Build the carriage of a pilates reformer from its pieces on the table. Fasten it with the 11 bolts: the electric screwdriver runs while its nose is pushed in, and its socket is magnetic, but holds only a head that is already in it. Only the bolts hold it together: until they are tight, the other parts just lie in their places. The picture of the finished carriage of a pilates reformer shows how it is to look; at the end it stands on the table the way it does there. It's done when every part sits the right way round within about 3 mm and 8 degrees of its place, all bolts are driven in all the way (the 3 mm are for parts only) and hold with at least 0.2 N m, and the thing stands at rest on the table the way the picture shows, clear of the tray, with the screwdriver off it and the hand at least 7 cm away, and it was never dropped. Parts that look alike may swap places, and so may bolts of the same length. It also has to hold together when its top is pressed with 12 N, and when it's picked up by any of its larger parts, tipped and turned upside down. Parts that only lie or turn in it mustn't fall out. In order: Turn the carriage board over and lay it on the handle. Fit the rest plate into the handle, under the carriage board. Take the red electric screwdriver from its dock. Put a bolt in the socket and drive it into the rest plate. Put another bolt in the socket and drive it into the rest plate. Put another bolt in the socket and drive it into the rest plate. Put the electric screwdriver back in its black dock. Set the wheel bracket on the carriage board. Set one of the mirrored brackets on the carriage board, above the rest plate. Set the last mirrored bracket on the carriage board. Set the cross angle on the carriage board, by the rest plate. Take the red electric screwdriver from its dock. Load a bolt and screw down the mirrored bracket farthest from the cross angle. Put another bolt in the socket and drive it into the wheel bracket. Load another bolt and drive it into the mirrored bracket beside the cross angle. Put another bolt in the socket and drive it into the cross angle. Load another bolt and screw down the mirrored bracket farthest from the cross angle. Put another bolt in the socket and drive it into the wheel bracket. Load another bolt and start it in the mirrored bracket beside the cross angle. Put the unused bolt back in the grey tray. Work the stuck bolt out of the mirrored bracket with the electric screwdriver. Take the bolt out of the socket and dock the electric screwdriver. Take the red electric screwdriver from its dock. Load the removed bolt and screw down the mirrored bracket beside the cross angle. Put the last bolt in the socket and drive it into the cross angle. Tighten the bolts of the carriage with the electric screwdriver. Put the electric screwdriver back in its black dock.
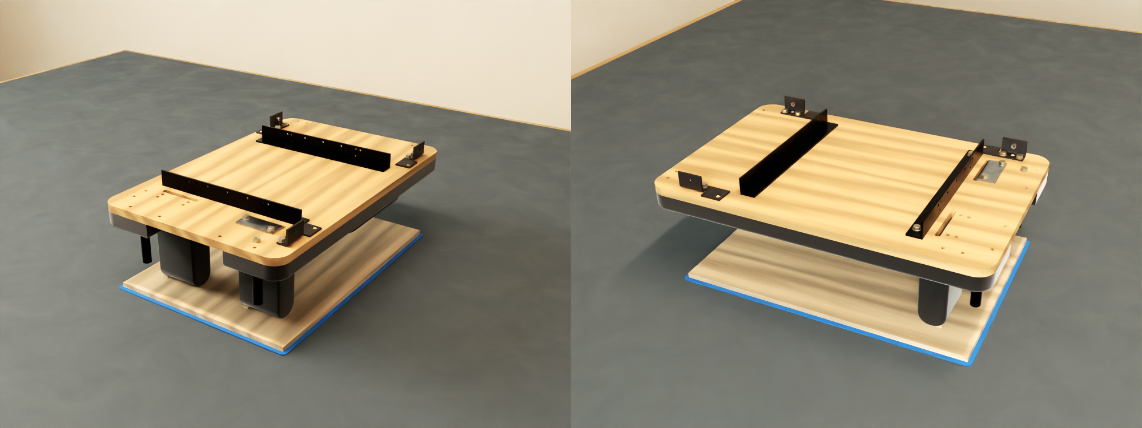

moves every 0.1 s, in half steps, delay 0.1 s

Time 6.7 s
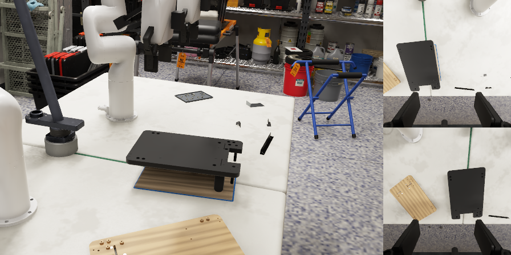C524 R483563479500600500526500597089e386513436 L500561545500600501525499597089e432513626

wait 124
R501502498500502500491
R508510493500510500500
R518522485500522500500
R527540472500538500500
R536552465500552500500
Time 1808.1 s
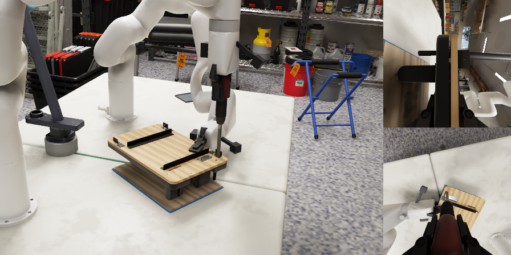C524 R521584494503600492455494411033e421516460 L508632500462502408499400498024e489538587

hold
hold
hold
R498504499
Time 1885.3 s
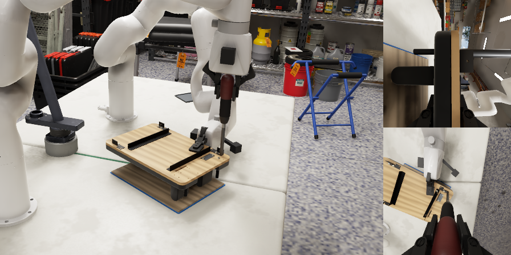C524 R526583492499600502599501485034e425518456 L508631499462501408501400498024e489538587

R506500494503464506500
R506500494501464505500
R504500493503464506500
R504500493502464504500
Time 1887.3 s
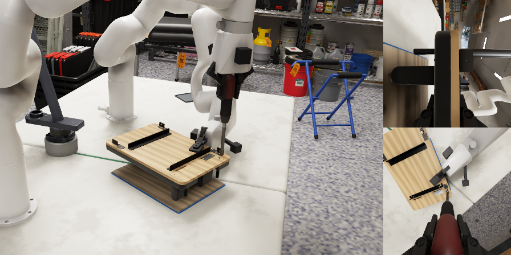C524 R527583494497600500586502550033e429519456 L508632500462501408500400498023e489538587

R506498497501464505500
R506498497501464503500
R505498499499464502500
R505498499499464502500
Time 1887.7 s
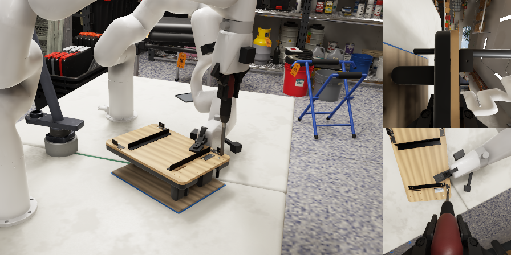C524 R527583494496600499567503574033e430520456 L508632500462502408500400498023e490538587

R505498499499464502500
R504498498499464502500
R504500500499462502500
R504498500501462503500
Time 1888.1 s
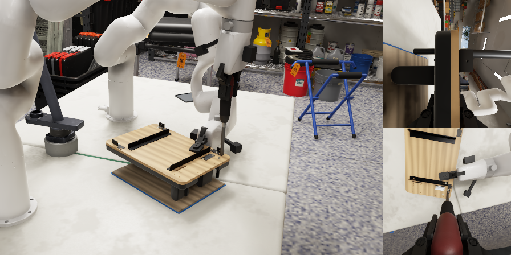C524 R527583495496600498548504588033e430520455 L508632500462501408500400499023e490538587

R505498499502462501500
R504500498501464498500
R503500502500464500500
R503498502500462500500
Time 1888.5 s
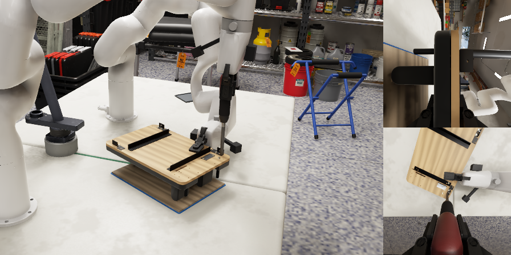C524 R527583496496600497519504598033e431520455 L508632500462501408500400499023e490538587

R503498502500462500500
R502498501500462500500
R502500501500462500500
R502498501503464499500
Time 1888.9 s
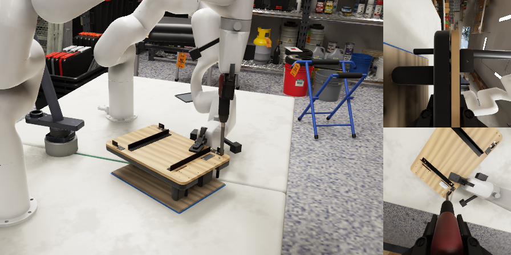C524 R527583496498600495491504599033e430520455 L508632500462501408499400499024e490538587

R502502501502476501500
R502500501502490501500
hold
hold
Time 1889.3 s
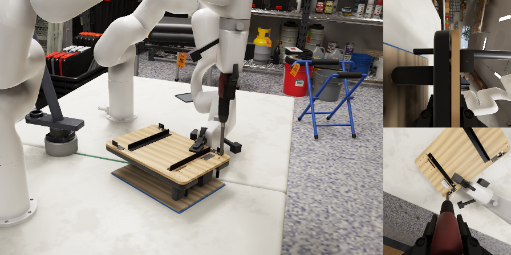C524 R526583496499600495483504598034e430520455 L508632500462501408499400499024e490538587

hold
hold
hold
hold
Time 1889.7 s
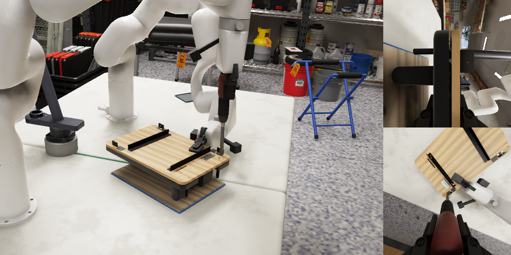C524 R526583496499600496483504598033e430520455 L508632500462501408499400499024e490538587

hold
hold
hold
hold
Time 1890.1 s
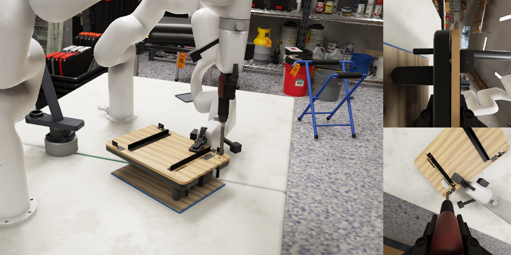C524 R526583496499600496483504598034e430520454 L508632500462501408499400499024e490538587

hold
hold
R502500501
hold
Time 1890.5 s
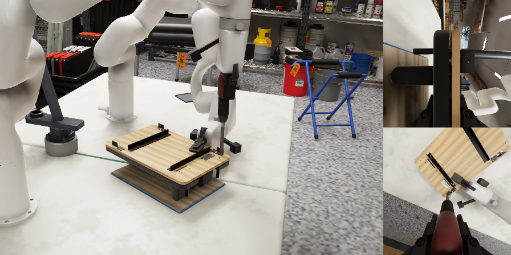C524 R527583496499600496483504598034e430520455 L508632500462501408499400499024e490538587

hold
hold
hold
hold
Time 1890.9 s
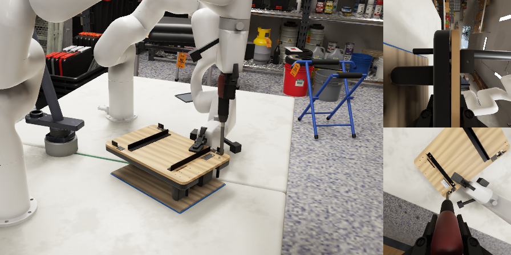C524 R527583497499600496483504598034e430520455 L508632500462501408499400499024e490538587

hold
hold
hold
hold
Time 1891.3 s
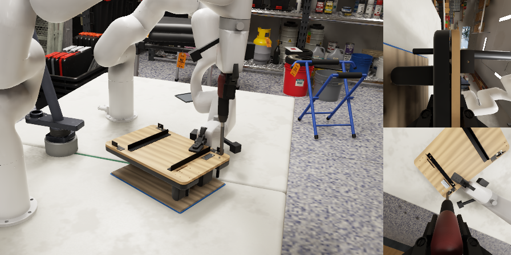C524 R527583496498600496483503599033e430520454 L508632500462501408499400499024e490538587

hold
hold
hold
R501500498
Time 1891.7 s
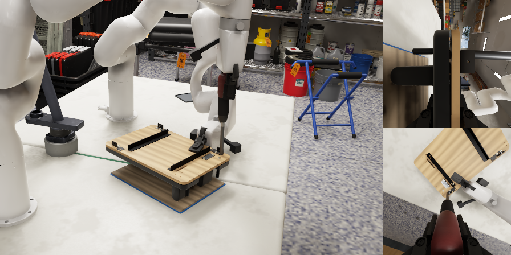C524 R527583497499600496483504598034e430520455 L508632500462501408499400499024e490538587

hold
hold
hold
hold
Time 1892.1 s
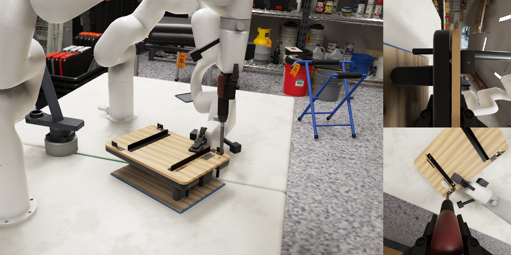C524 R527583496498600497483503599034e430520454 L508632500462501408499400499024e490538587

hold
hold
hold
hold
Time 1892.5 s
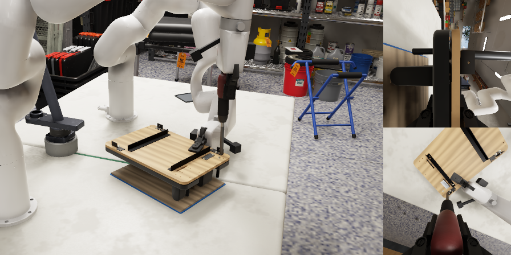C524 R527582497499600496483503598033e430520454 L508632500462501408499400499024e490538587

hold
hold
hold
hold
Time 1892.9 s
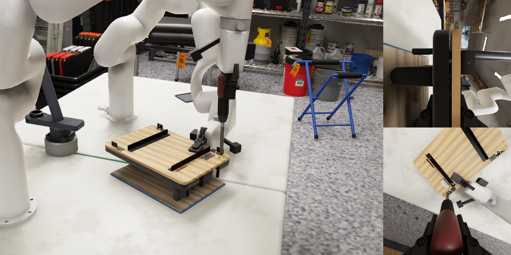C524 R527582496498600497483502599033e430520454 L508632500461501408499400499024e490538587

hold
hold
hold
R500504500498500499500
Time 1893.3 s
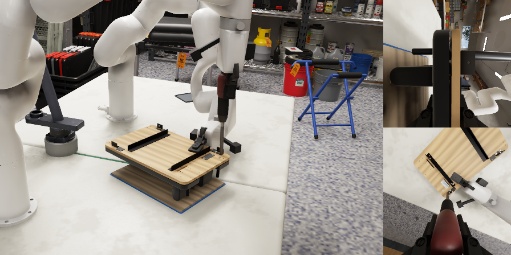C524 R527582496498600497483502599034e430520454 L508632500461501408499400499024e490538587

R497502501499500495500
R496502500500500491500
R497504498503500490500
R496506500500500491515
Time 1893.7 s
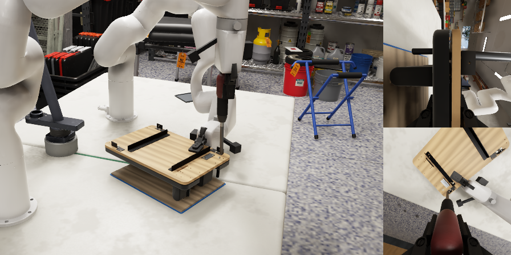C524 R526583496504600499483502599033e426518454 L508632500462501408500400499024e490538587

R496504502499500495508
hold
hold
R500500500501524498500
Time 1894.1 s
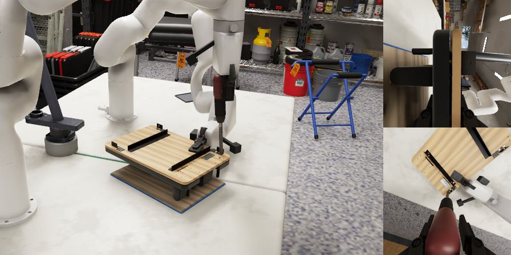C524 R526583496505600498483503599041e424517454 L508632500461501408500400499024e490538587

R497504501504568498500
R496508500504602498500
R495506501506612497500
R496506500506614497500
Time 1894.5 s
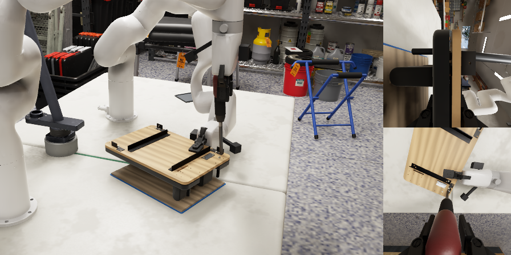C524 R525585496505600498554499584041e423517455 L508632500461501408500400499024e490538587

R499502497506616497500
R500500500505612499500
R500500500505612499500
R500500500505616499500
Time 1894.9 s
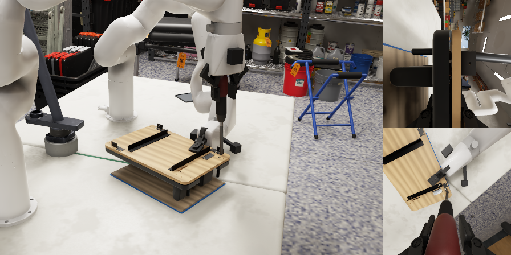C524 R525585495505600498596496527041e423517456 L508632500462501408500400499024e490538587

R499500502505616496500
R499500502505614496500
R500500500506614497500
R501500498505612499500
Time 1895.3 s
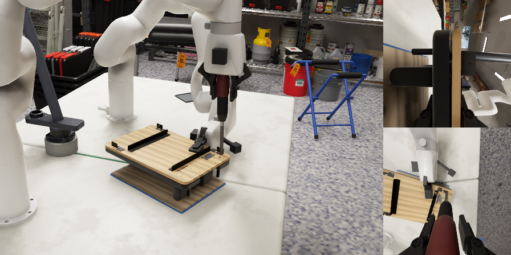C524 R524585495505600498584494445042e422516457 L508632500461501408500400499024e490538587

R501500498505612499500
R501500498505614499500
R500500496506612497500
R500500500505614496500
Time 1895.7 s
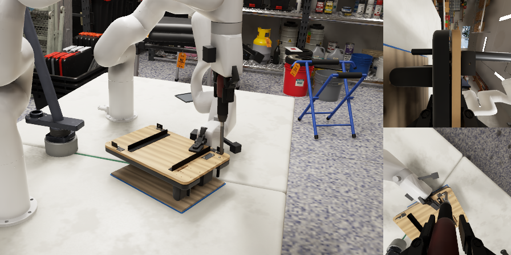C524 R523585495504600498516497401042e422516458 L508632500461501408499400499024e490538587

R500500500504612498500
R500502500505614499500
R500500500506616497500
R500500500506612497500
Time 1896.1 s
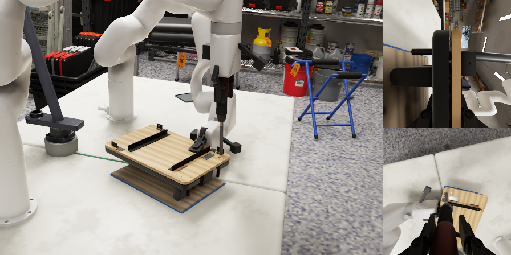C524 R523585495505600498430502429041e421516458 L508632500461501408499400499024e490538587

R499500502505614499500
R501500498505612499500
R502500501506612497500
R502500504504614498500
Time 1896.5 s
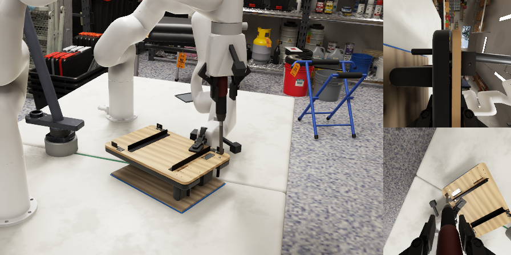C524 R524585496505600498400505505041e421516459 L508632500461501408499400499024e490538587

R503500506499612502500
R502500508498586503460
R502500504499542502460
R503500499500512500460
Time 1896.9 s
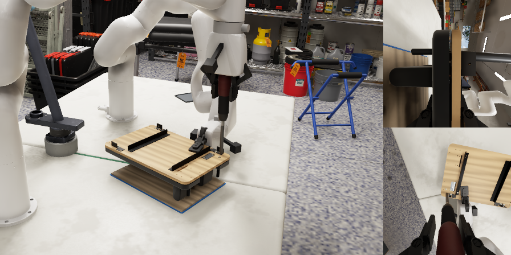C524 R525584497502600496414504552040e424518461 L508632500461502408499400499024e490538587

hold
hold
hold
hold
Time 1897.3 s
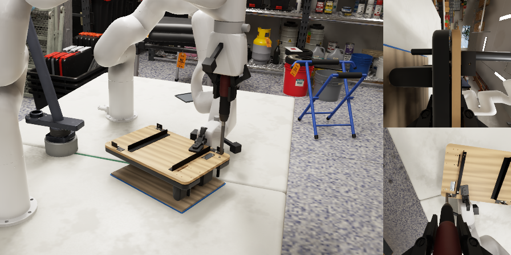C524 R525585497502600496415504552033e424518461 L508632500461501408499400499024e490538587

hold
hold
hold
R499502502503492499500
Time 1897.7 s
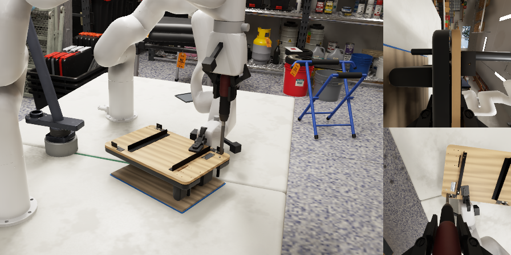C524 R525585497502600495415504552033e424518461 L508632500462501408499400499024e490538587

R497500501501480498500
R495502501499470497500
R493500501501468498500
R493498501501466498500
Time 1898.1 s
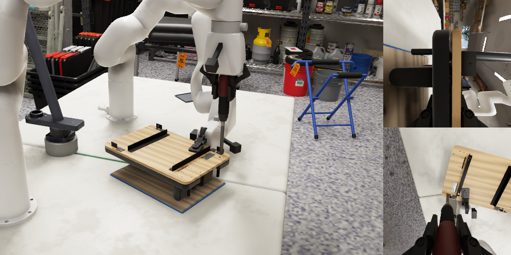C524 R524584497505600494407507536033e422517460 L508632500461501408499400499024e490538587

R491500500501466498500
R491500500503466499500
R492500498503466499500
R496500500502466501500
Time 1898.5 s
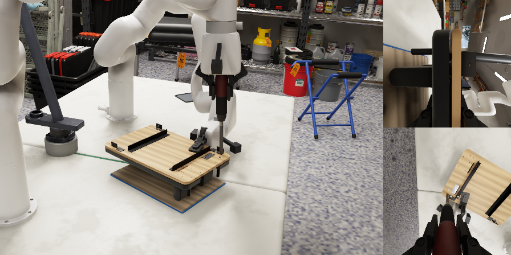C524 R522585497509600496401509508033e418515459 L508632500461502408499400498024e490538587

R497500498501468503500
R498500496501466503500
R496500495502466504500
R499500495502468504500
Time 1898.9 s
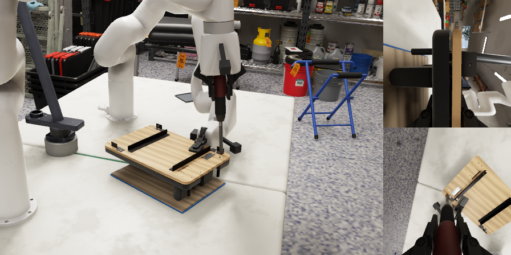C524 R521584496510600498401509486033e416515458 L508632500461502408500400498024e490538587

R499500497502468504500
R499500497501466503500
R499500495502466504500
R499502495501468503500
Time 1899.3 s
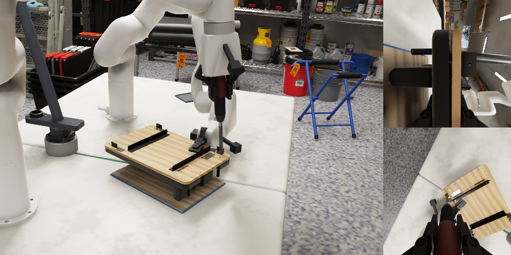C524 R521584495510599501408510463033e415514458 L508632500461502408499400499024e490538587

R498502496500468504500
R498502496500466504500
R499502495501468503500
R499502493501468503500
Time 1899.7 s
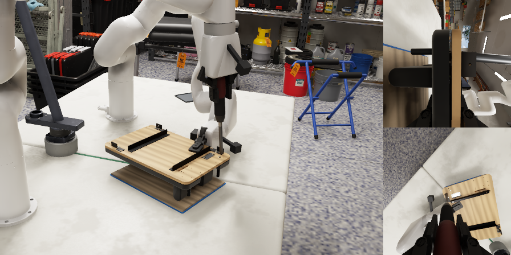C524 R521584494510599503419510442033e415514457 L508632500461502408499400499025e490538587

R499500495500466504500
R501500494500468504500
R501500494498468503500
R503502495498466503500
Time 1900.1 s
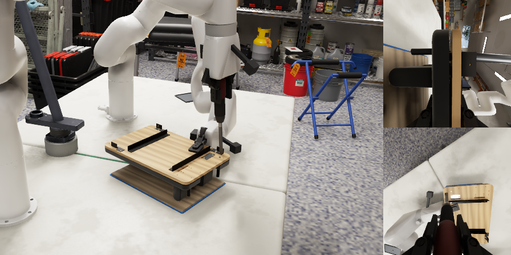C524 R522584493509600505435509424033e415514457 L508632500461501408499400499024e490538587

R501500494498466503500
R501502494498468503500
R503500495499468502500
R501502494498466503500
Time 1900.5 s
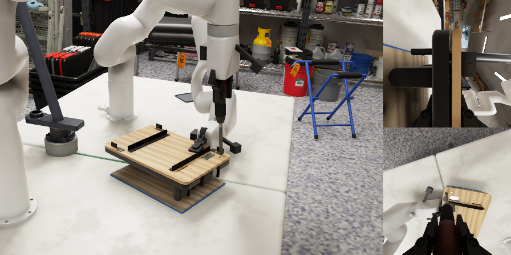C524 R522584492507599507459510409033e417515457 L508632500461501408499400499024e490538587

R501502494499466502500
R500502496498476503500
R500502496498488503500
hold
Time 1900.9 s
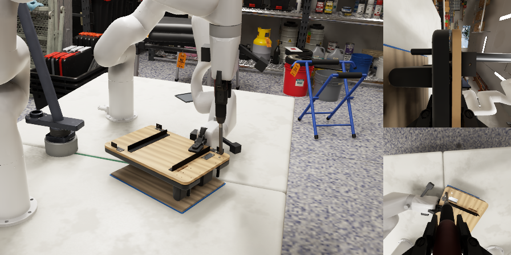C524 R523584491505600508473509404033e418515456 L508632500461501408499400499024e490538587

hold
R499504497496502502500
R498502499
hold
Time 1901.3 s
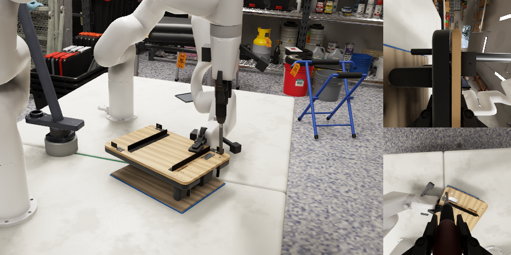C524 R523584491505600508473509404033e418515456 L508632500461501408499400499024e490538587

hold
hold
hold
hold
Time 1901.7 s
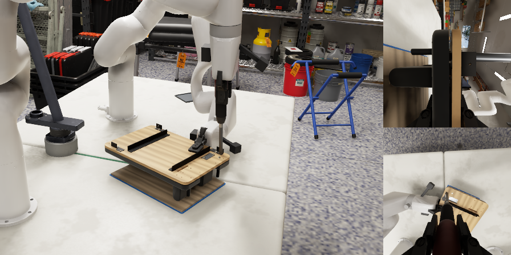C524 R523584491506600508473509404033e418515456 L508632500461501408499400499024e490538587

R499504497
hold
R498506496
hold
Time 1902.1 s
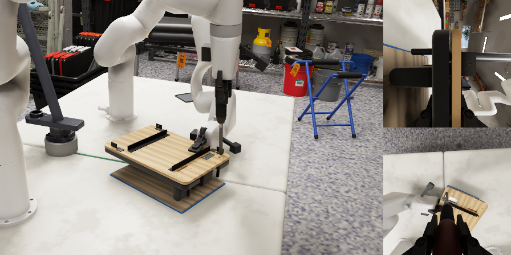C524 R523584491506600508473509404033e418515456 L508632500461501408499400499024e490538587

R498504496
hold
hold
hold
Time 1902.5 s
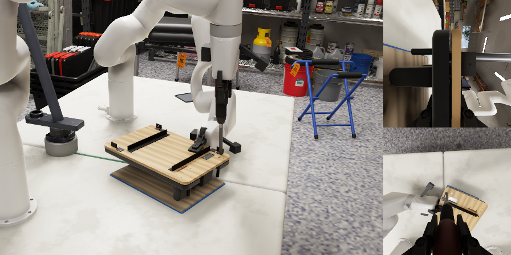C524 R523584491506599508473510404033e418515456 L508632500461501408499400499025e490538587

hold
R498506499
hold
hold
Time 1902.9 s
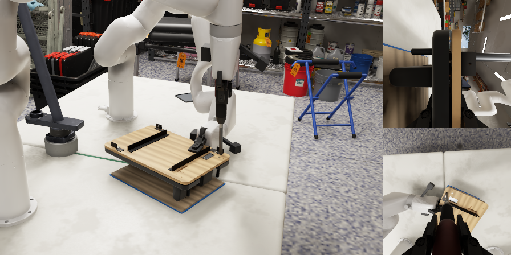C524 R523584491506599508473510404033e417515456 L508632500461501408499400499024e490538587

hold
R498504496
R498506499
hold
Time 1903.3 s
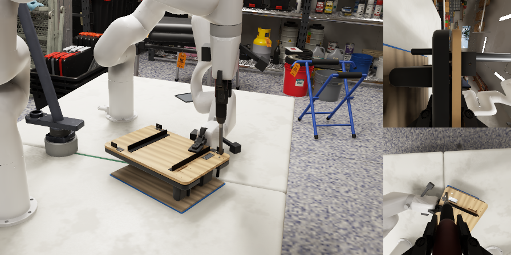C524 R523584491506599508473510404033e417515456 L508632500461501408499400499024e490538587

R499504497
hold
hold
hold
